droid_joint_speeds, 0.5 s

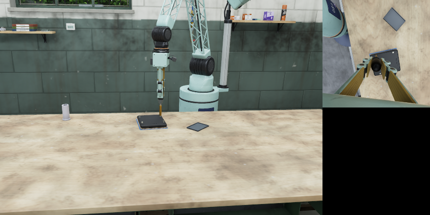R joints 54 16 134 1 30 62, 321 -406 169, 1 0 -100, 89 -45 1, 32. Torso joints 11. Base. Camera 1873 -915 580, -91 30 -29, 31 95 2

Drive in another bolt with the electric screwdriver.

[-0.12, 0.05, -0.18, 0.00, 0.13, 0.12, 0.88, 0.000, 0.000, 0.000, 0.000]
